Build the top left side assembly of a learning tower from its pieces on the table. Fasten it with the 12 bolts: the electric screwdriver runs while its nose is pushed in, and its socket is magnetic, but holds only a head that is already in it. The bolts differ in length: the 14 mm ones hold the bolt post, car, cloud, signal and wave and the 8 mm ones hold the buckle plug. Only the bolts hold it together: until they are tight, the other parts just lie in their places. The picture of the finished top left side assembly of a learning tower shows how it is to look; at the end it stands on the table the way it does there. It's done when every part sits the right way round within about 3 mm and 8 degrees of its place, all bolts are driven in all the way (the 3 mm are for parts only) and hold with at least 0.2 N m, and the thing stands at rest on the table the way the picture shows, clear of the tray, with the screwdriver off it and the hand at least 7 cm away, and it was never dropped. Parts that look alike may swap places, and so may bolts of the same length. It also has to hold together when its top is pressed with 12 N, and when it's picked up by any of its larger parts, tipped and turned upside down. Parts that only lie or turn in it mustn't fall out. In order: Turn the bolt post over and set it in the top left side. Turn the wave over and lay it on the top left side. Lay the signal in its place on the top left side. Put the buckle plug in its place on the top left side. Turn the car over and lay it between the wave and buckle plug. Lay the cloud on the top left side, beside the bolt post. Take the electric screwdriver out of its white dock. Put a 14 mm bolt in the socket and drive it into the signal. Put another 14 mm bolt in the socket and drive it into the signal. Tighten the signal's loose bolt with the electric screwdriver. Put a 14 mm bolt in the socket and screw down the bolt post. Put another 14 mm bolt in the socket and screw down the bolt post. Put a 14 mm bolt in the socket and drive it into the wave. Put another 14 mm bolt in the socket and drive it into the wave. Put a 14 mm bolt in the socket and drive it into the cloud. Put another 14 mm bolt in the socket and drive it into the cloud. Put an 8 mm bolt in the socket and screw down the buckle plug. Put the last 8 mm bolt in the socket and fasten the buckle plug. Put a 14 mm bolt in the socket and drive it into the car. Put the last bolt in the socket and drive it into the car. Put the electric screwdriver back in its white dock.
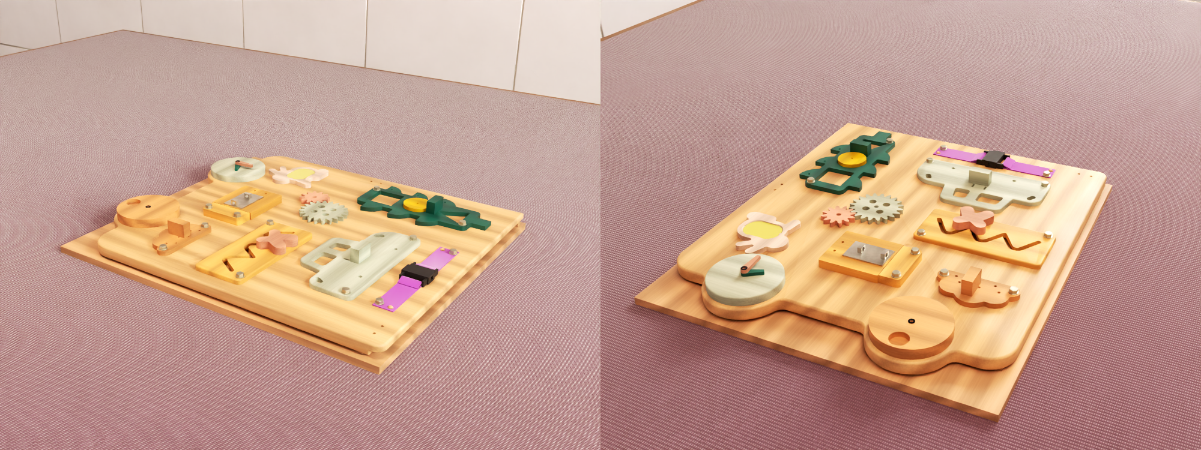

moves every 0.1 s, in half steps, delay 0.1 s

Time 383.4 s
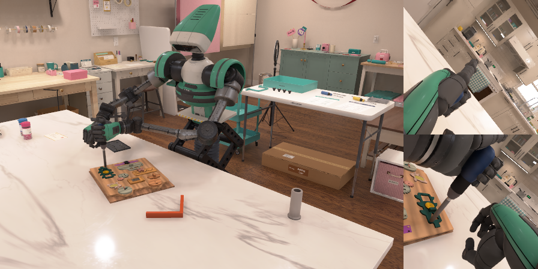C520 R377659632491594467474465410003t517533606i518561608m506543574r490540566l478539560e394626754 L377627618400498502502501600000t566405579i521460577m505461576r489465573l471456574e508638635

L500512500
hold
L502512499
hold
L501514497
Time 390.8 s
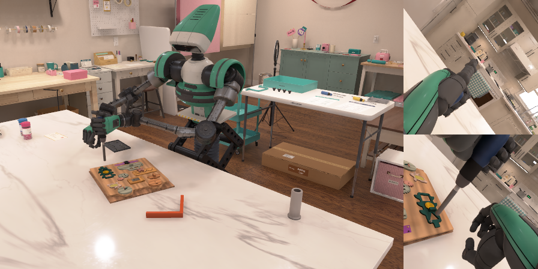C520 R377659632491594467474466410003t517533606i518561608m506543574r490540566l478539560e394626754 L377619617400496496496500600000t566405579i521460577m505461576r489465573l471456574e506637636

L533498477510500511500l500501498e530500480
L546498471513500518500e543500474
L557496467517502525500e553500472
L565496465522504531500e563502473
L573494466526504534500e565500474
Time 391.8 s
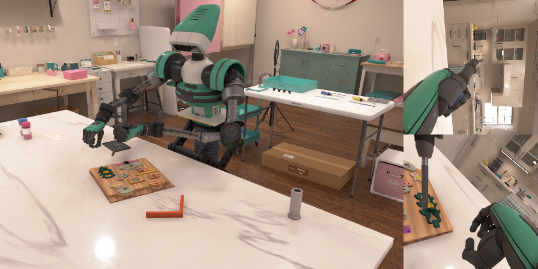C520 R377659632491594467474466410003t517533606i518561608m506543574r490540566l478539560e394626754 L410616603414449493515463592000t566405579i521460577m505461576r489465572l471457574e534636625

L566490494532518533500e562482489
L560492499528518529500e557480489
L552492501525516523500
L543492501520514517500e541480493
L533494504515512513500
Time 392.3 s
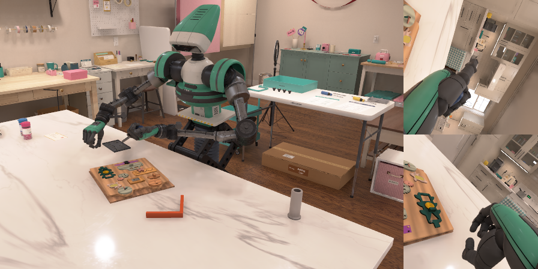C520 R377659632491594467474466410003t517533606i518561608m506543574r490540566l478539560e394626754 L428613602430429488541447574000t566405579i521460577m505461576r489465572l471457574e553631622

L520496504511508508500
L508496503
L503496501501500502500
L500498500
hold
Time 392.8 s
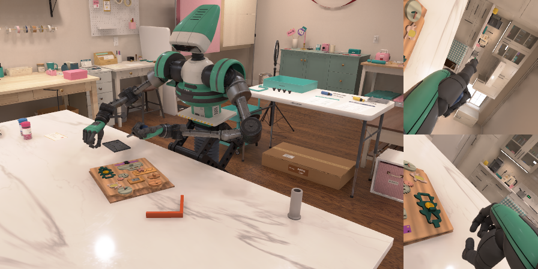C520 R377659632491594467474466410003t517533606i518561608m506543574r490540566l478539560e394626754 L431612602433427487546445570000t566405579i521460577m505461576r489465572l471457574e555629622

hold
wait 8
R502500508500498500500
R504504521502494499500
R509508540504488500500
R514512560509482500500
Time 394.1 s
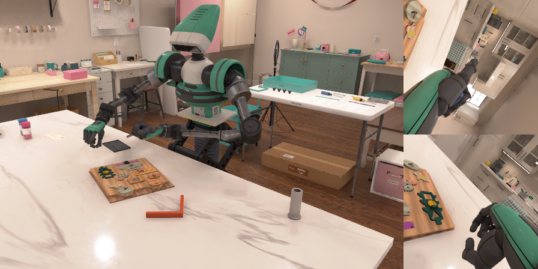C520 R377660635492594467477467409003t517533606i518561608m506543574r490540566l478539560e393625756 L431612602433427487546446570000t566405579i521460577m505461576r489465572l471457574e555630622

R518514576512478501500
R518516585512476501500
R519518589513474498500
R520518590513472498500
R520518590513472498500
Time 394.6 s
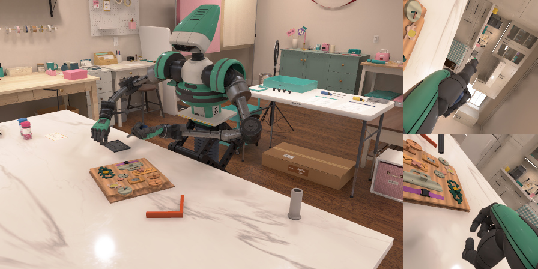C520 R382665659498597477500477403003t517533606i518561608m506543574r490540566l478539560e391611776 L431612602433427488546446570000t566405579i521460577m505461576r489465572l471457574e555630622

R520520590515474499500
R519520589515474499500
R520520590513474498500 L500498500503500501500
R519518587513474498500
R518516581513476498500
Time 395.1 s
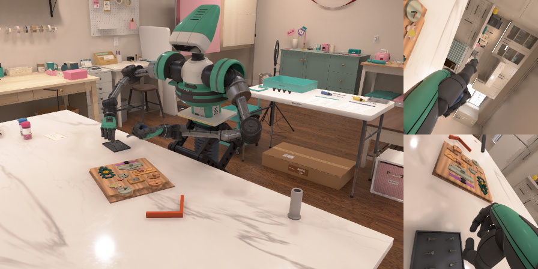C520 R387670681501599487520487403003t517533606i518561608m506543574r490540566l478539560e392599787 L431612602433427487546445570000t566405579i521460577m505461576r489465572l471457574e555630622

R516512564511480499500
R511510546506486499500
R506506526504492500500
hold
hold
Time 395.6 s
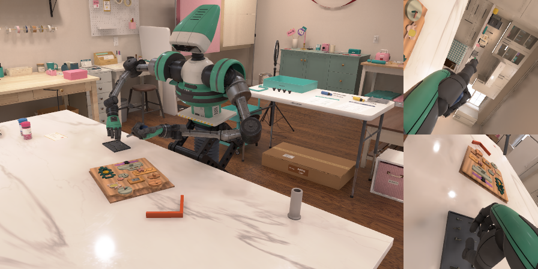C520 R389672694502600494533494406003t517533606i518561608m506543574r490540566l478539560e394590793 L431612602433427487546445570000t566405579i521460577m505461576r489465572l471457574e555630622

hold
hold
hold
hold
hold
L500498500500500500500
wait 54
R501502502
R501506502
R504514503
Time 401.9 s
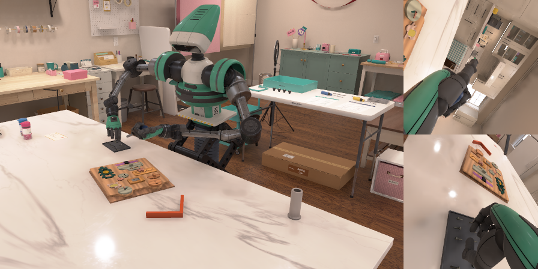C520 R389673694502600494533494406003t517533606i518561608m506543574r490540566l478539560e394590793 L431612602433427487546446570000t566405579i521460577m505461576r489465572l471457574e555630622

R506520504
R507522505502502499500
R506522504
R503518501
R500514500
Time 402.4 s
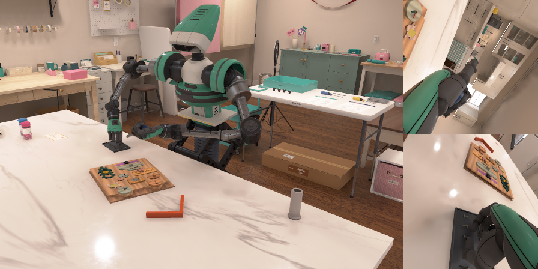C520 R391679695503600495532495406003t517533606i518561608m506543574r490540566l478539560e394593792 L431612602433427487546446570000t566405579i521460577m505461576r489465572l471457574e555630622

R500508500
R502506499
hold
R501500502
hold
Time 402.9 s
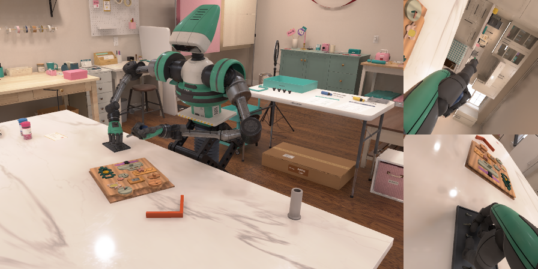C520 R391680695502600495532495406003t517533606i518561608m506543574r490540566l478539560e394594792 L431612602433427487546446570000t566405579i521460577m505461576r489465572l471457574e555630622

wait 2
R500500500
R500502500
R500504500
R500506500
R501506502t500502500i500498500
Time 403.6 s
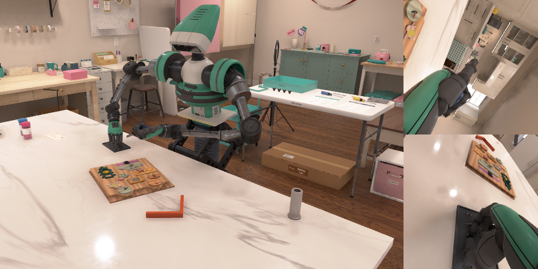C520 R391681695502600495532495406003t517534606i518561608m506543574r490540566l478539560e394594792 L431612602433427487546446570000t566405579i521460577m505461576r489465572l471457574e555630622

Rt500504501i500495500
hold
R502506499i500496501
Ri500496501
Rt500501501i500496501
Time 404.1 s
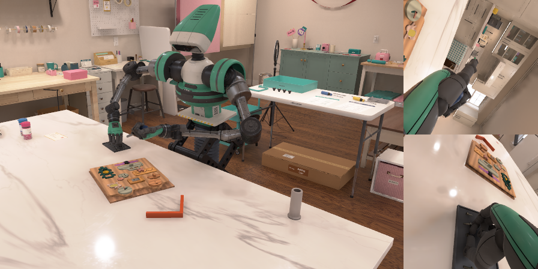C520 R391681695502600495532495406000t517538606i519555607m506543574r490540566l478539560e394595792 L431612602433427487546446570000t566405579i521460577m505461576r489465572l471457574e555630622

Ri500496500
Rt500503500
R500506504t500499500i500500501
Rt501501499i501498499m500500499r500500499l500500499
Rt501502499i501497499m500500497r500500497l501500497
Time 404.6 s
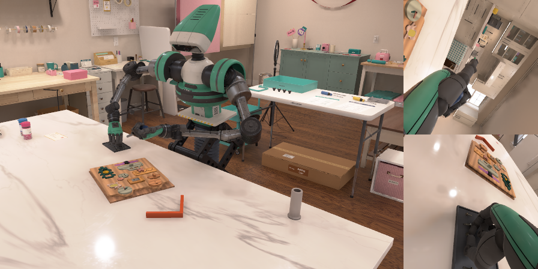C520 R391681695502600495532494406000t517539606i519553608m506543574r490540566l478539560e394595792 L431612602433427487546446570000t566405579i521460577m505461576r489465572l471457574e555630622

Ri500497499
Rm500500497r500500497l501501497
Rm500500497r500500497l500500498
R501504502m500500497l500500498
Rm500500497r500500497l500501498
